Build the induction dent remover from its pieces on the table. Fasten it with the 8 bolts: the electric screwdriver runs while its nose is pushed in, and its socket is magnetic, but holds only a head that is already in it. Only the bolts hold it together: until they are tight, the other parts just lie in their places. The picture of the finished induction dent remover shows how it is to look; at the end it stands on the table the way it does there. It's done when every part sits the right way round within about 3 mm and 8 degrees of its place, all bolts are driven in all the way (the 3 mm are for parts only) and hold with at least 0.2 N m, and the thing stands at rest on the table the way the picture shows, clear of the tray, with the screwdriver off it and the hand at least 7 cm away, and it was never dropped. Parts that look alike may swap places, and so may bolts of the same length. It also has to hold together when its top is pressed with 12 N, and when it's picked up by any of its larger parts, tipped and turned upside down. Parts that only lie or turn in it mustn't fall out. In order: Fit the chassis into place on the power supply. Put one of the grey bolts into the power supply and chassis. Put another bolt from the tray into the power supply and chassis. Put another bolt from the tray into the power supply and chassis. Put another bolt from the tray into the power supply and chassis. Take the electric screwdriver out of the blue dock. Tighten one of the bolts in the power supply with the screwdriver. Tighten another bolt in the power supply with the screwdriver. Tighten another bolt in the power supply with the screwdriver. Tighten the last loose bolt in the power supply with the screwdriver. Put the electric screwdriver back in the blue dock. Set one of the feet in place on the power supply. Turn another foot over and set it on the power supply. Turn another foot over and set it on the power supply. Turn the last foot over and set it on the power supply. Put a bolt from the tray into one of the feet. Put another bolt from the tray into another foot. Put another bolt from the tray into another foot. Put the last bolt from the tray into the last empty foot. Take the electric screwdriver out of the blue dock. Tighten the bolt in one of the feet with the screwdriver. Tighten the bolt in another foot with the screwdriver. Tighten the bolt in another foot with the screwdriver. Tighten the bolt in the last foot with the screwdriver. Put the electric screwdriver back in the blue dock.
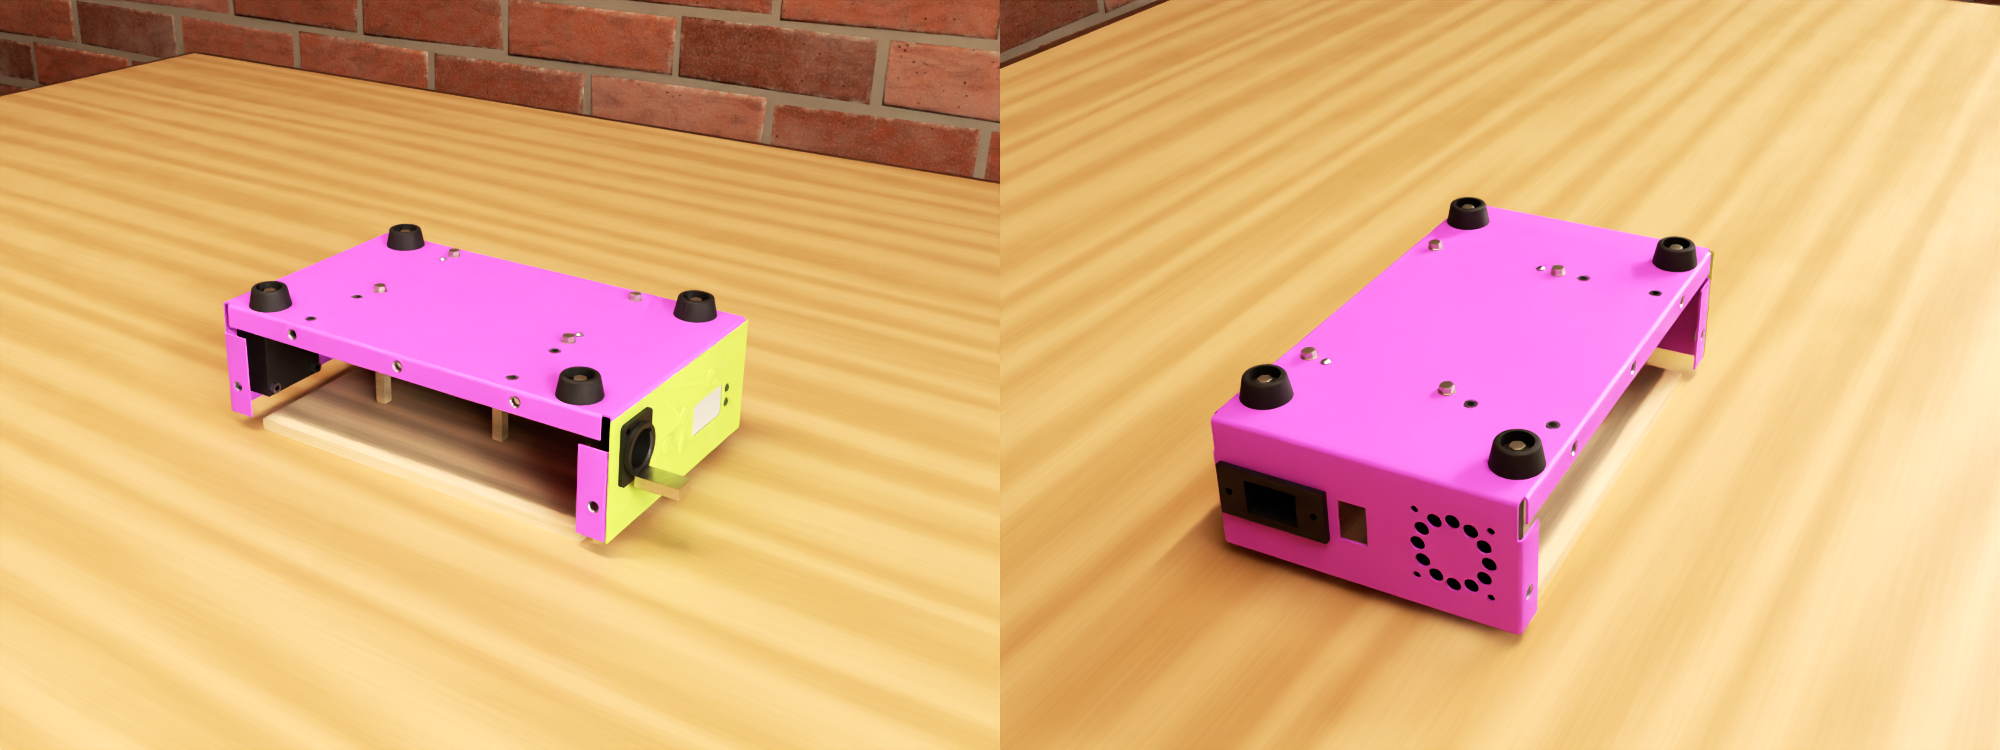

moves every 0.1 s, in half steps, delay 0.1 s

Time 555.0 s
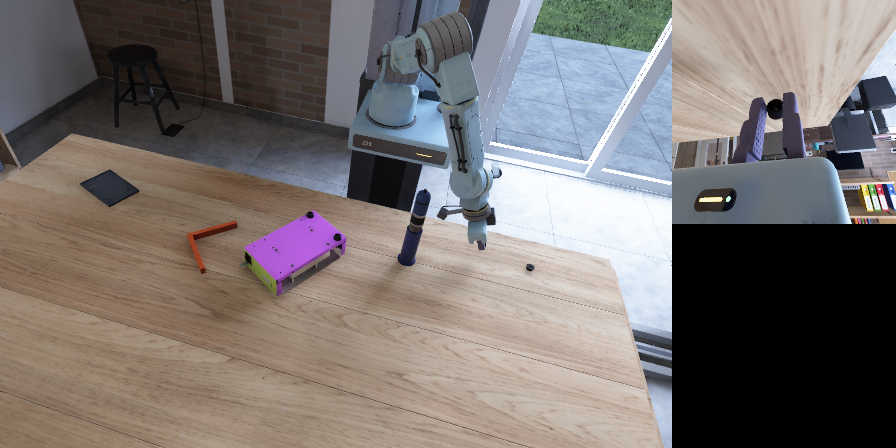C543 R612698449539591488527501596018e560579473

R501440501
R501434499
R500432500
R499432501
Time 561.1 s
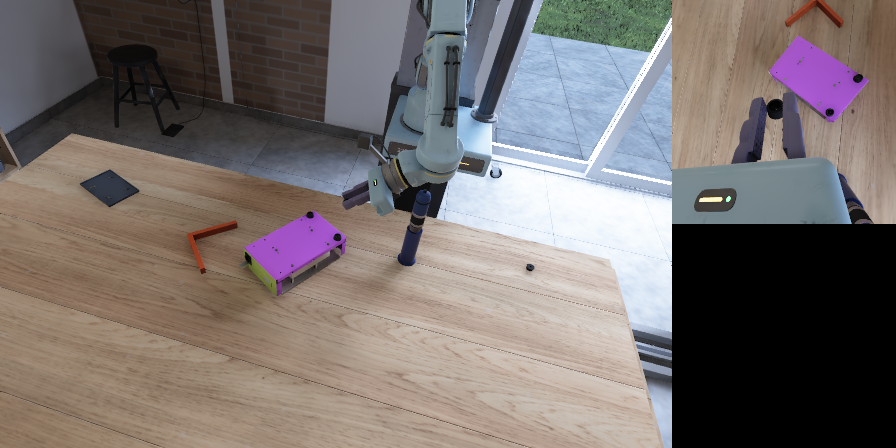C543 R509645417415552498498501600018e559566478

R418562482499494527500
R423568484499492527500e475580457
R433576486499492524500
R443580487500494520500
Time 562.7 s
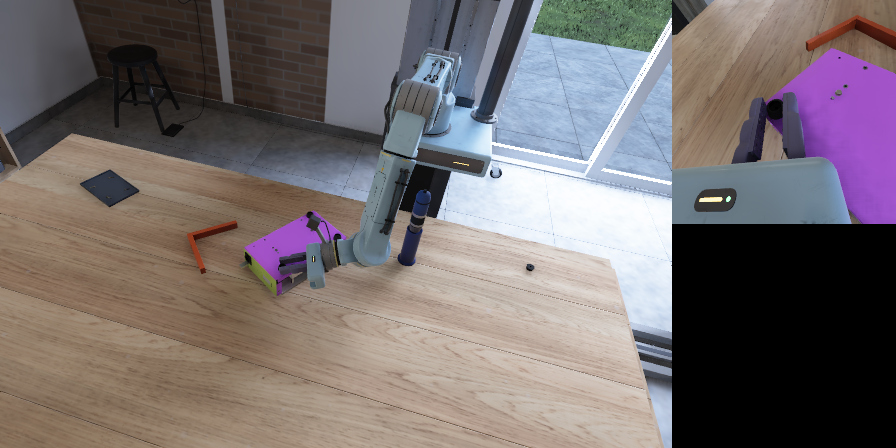C543 R480686411403522492491500600018e550610460

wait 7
R499502499
R497506497
R497508497
R499506499
R499504499
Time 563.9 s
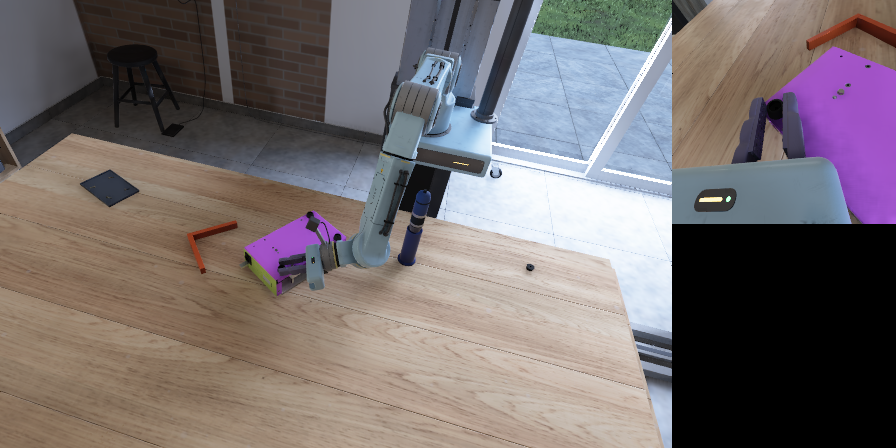C543 R480687411403522492491500600018e550611460

R499504499
R499504499
hold
R500502500
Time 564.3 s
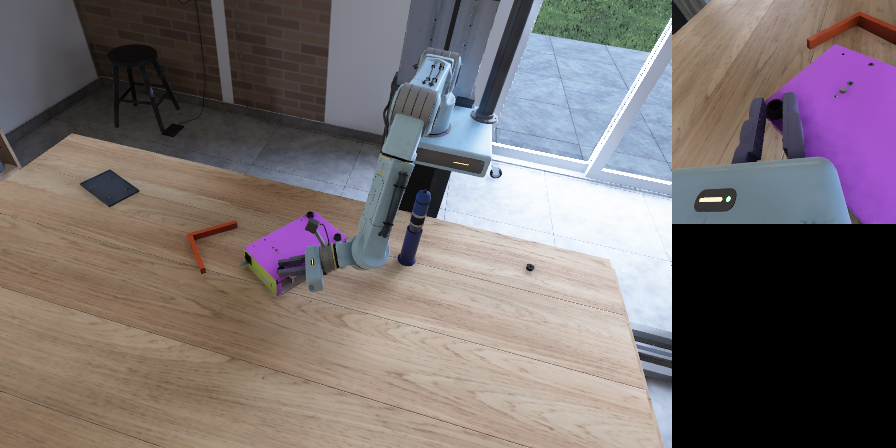C543 R480688411403522492491500600018e550612460

R500502500
R499502499
R499502499
R499502499
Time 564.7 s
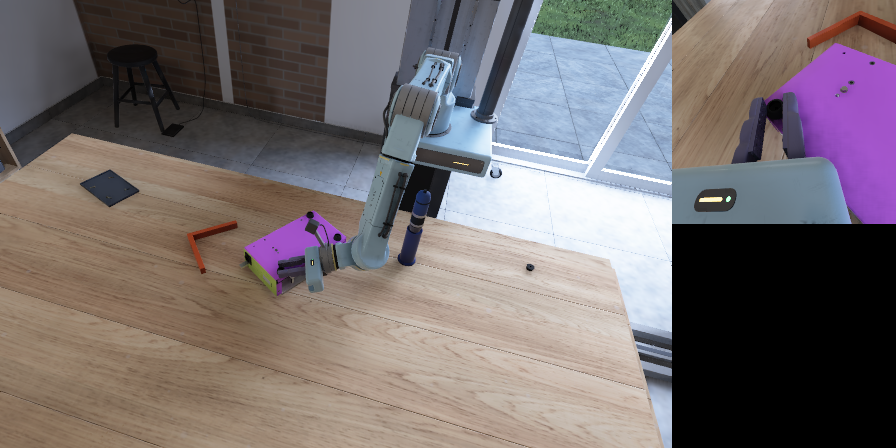C543 R480688410403522491491500600018e550612460

R497502500
R497504500
R500500500
hold
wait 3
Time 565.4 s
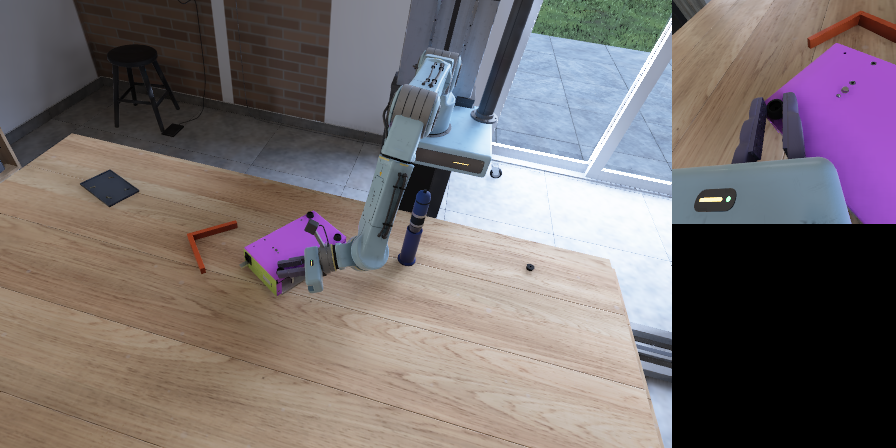C543 R479689410403522492491500600018e550613460

hold
R500500500500500500514
R499500501500500500503
R499500501500500500504
R499498501
R500494503
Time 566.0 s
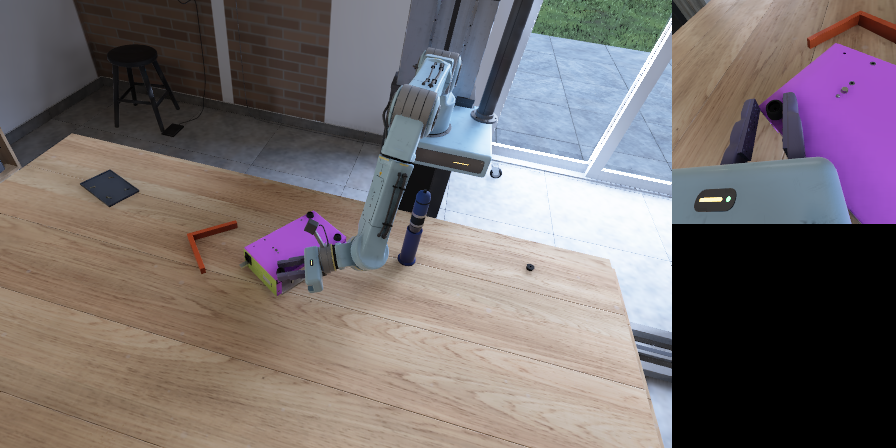C543 R479689411403522492491500600026e549612460

R501484501
R500478500
R500484500
R500496500
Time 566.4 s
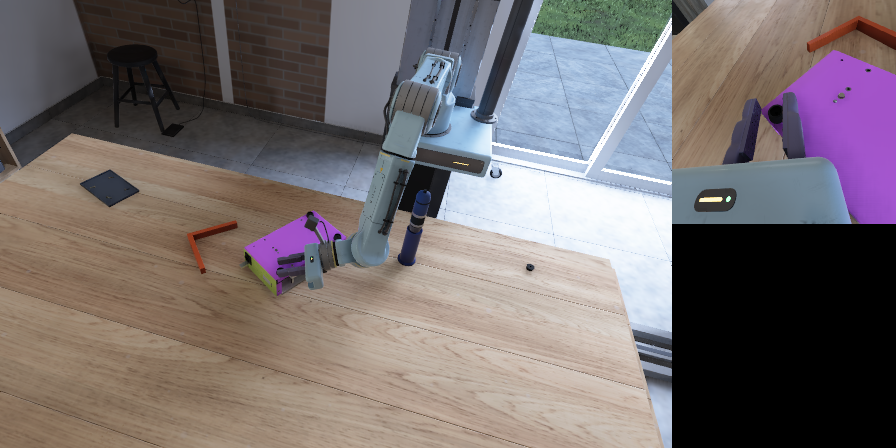C543 R479685411403522491491500600025e550609461

hold
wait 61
R503492500
R507478501500502500500
R517468503500508497500
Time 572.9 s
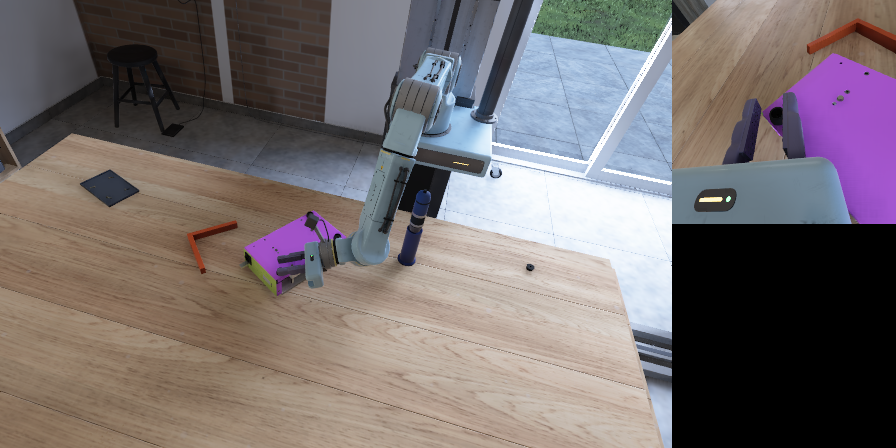C543 R480684411403522492492500600025e550607461

R530464507501512493500
R550462509500518489500
R567464514498526484500
R581470517498532482500e524464504
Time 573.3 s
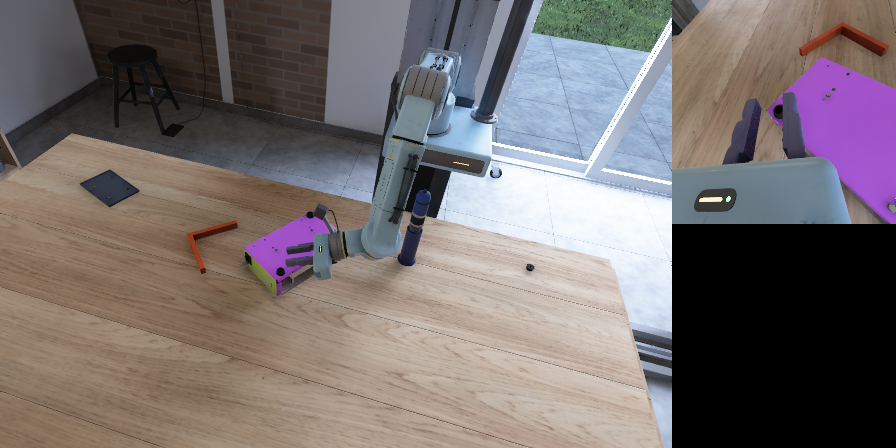C543 R488676413404528502503501600025e555598462

R592474517498536479500
R602478518497540477500
R606486517494542477505
R605490515491542478500
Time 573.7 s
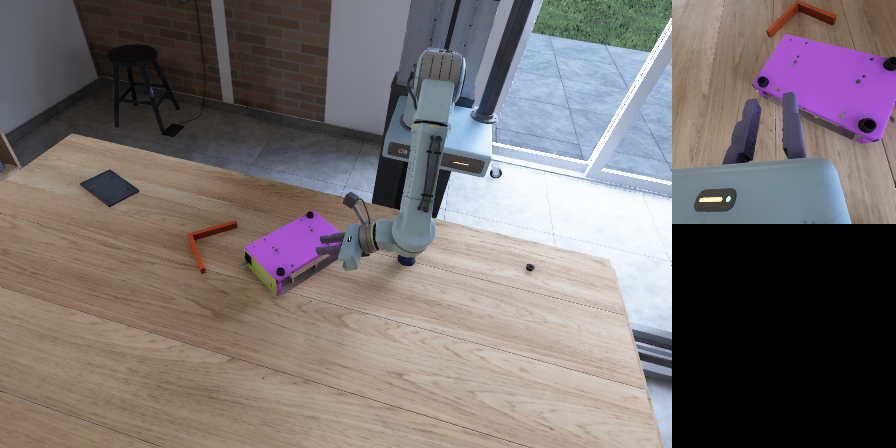C543 R506671416412541523526501597025e560593462

R605494515491542478500
R606496517488542478500e514492500
R608496515487542479497
R608498515486542480500
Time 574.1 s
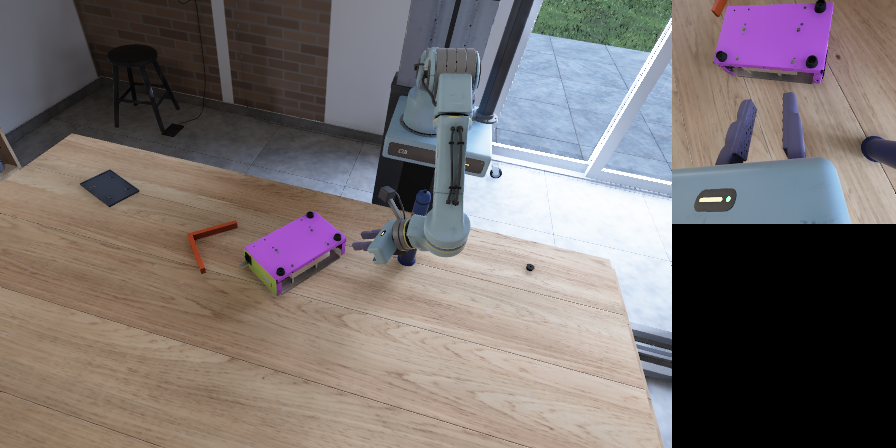C543 R531669420433559545557501582030e566590462

R612502514484542482500
R611502515483542483500
R609504514481542485500e497488506
R608506512480542486500
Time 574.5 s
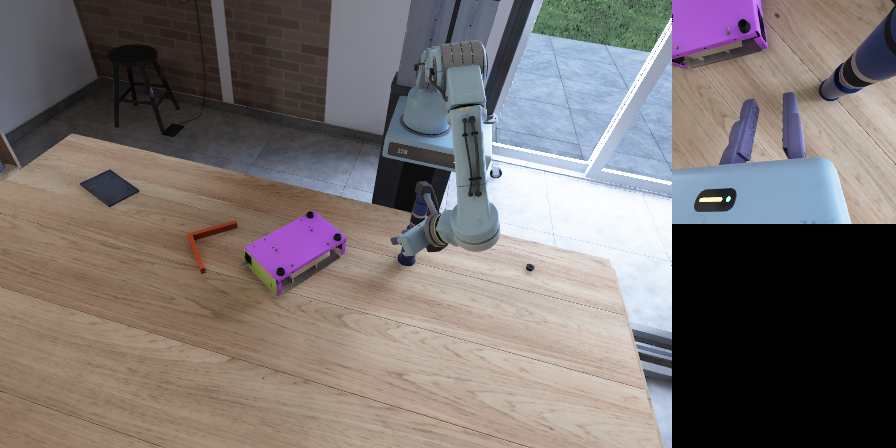C543 R552669423454571553576501564027e569588463

R608510512481542488500
R609510511480542489500
R608510509479542490500
R605512510477542492500
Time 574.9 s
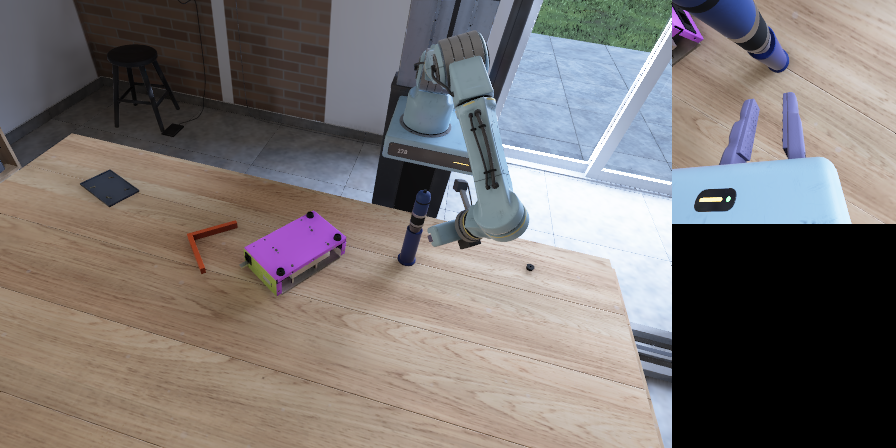C543 R579671425480583552594501535027e569584465

R609516508476542493500e504484507
R609520508476542496500
R608522507475542498500
R606524505476542499500
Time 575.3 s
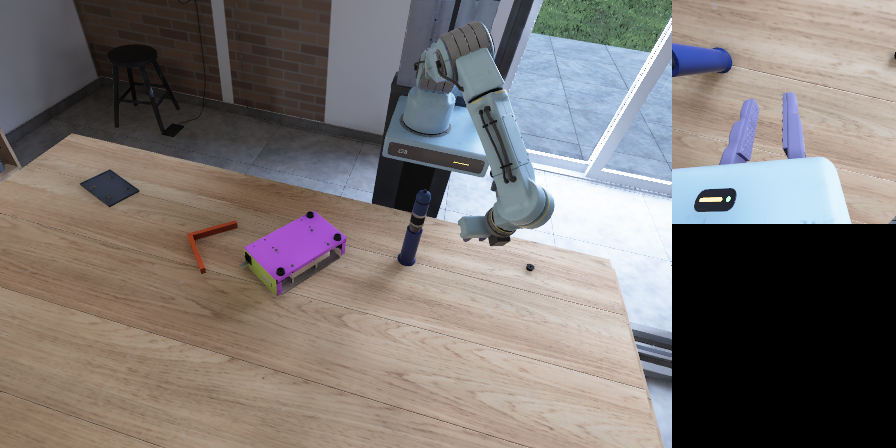C543 R599674427495591542600501509027e571581466

R602526504476542502500
R598530505477540503500e548494499
R596532507477538503500
R585536507479534505500
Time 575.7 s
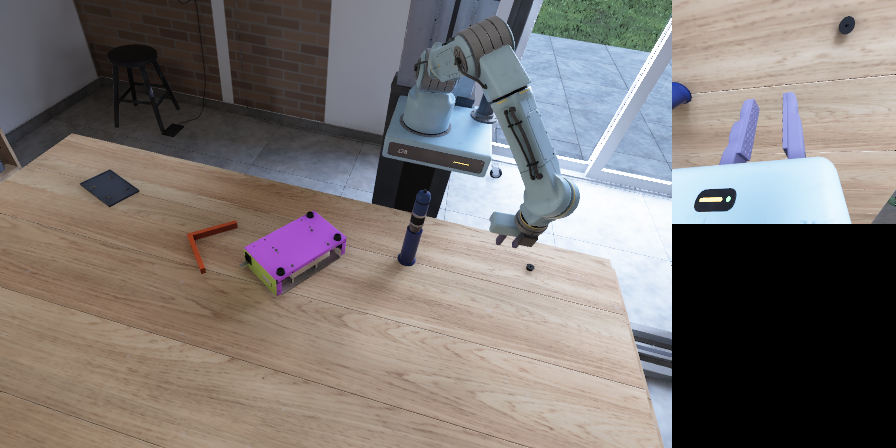C543 R621680428504597525598501478027e580579466

R576540504483530506500
R561540503487524504500
R548542502490520504500
R535542504492514503500
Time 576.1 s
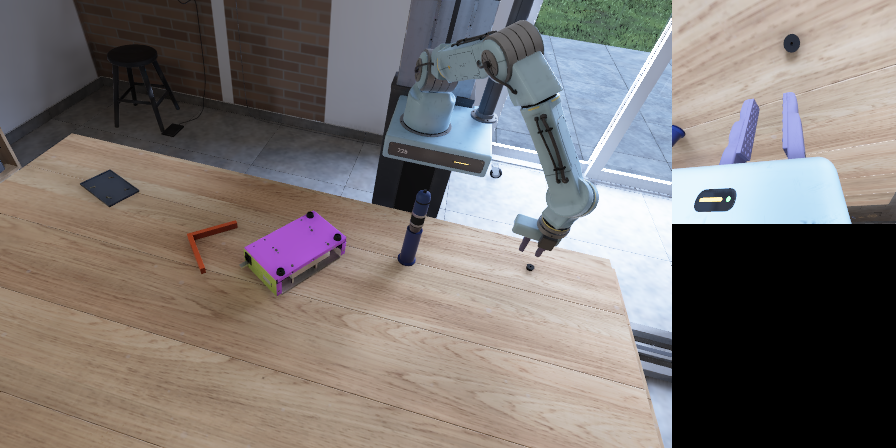C543 R638688429505599511590500457027e595580466

R525538502494510503500
R513532501497506503500
R506526500
R503516500
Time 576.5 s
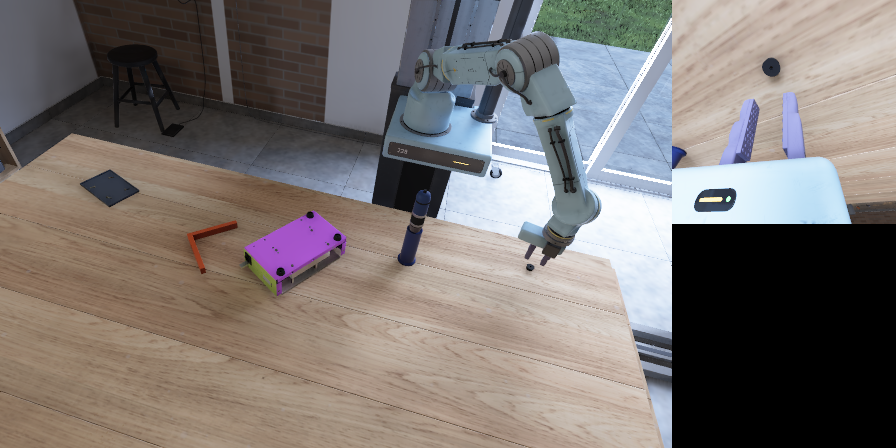C543 R644697430503600506586501449027e604585465

hold
R500502500
hold
hold
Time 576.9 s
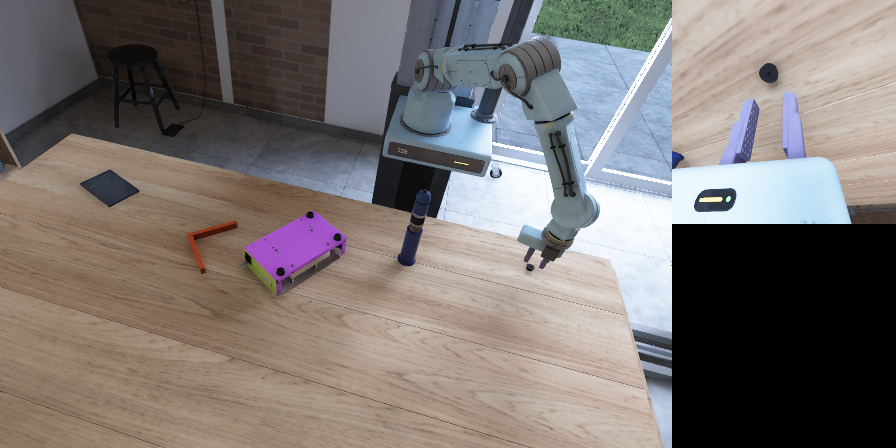C543 R644699430503600506586501449027e604586464

hold
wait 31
R501500501496500501500
R506502508489500506500
R507506515480500512500
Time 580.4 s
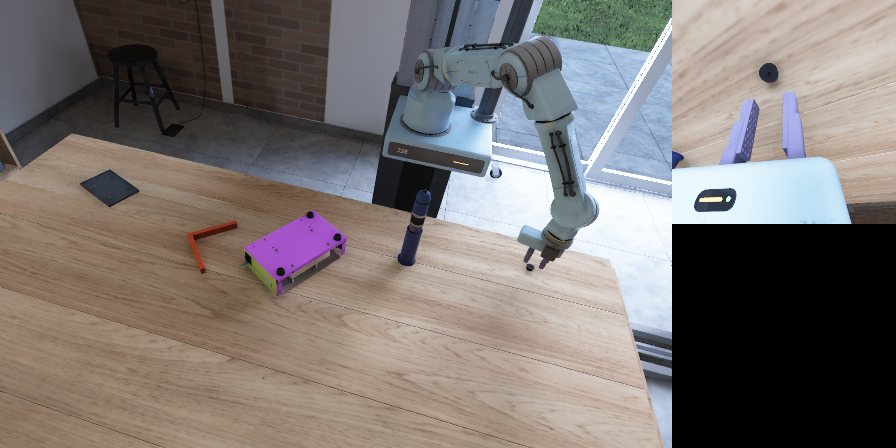C543 R644699430502600504586500449027e605586465

R509512517473500516500e581478540
R506514511469500517500
R504514507468502519500
R504514504472502517500
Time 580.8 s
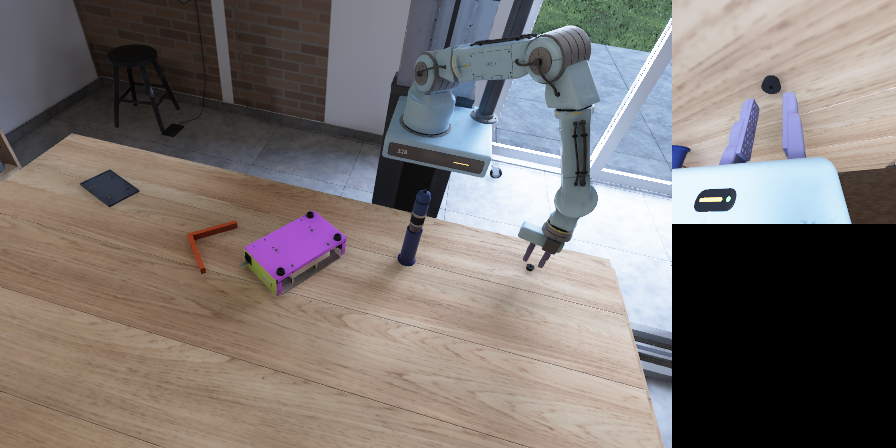C543 R646702433489598481586500449027e627581476

R503518503480500512500
R500520500489500506500
R500518500494500503500
R500514500
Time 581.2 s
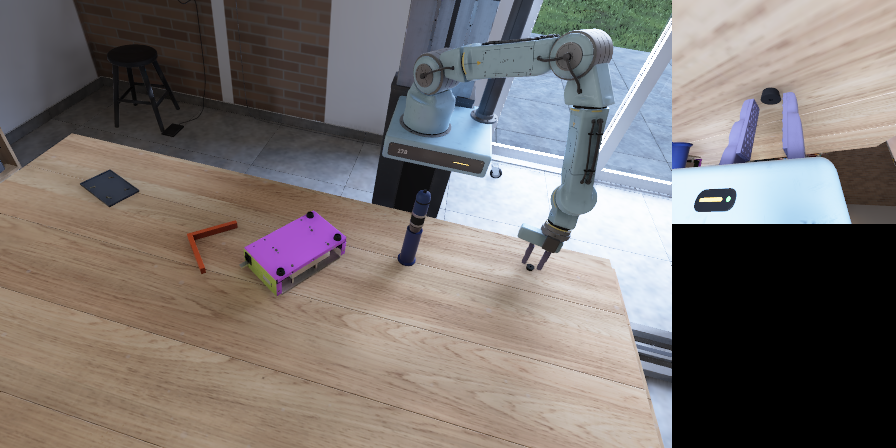C543 R646705434484595472586500449027e639584482

R497508503
R494502503
hold
hold
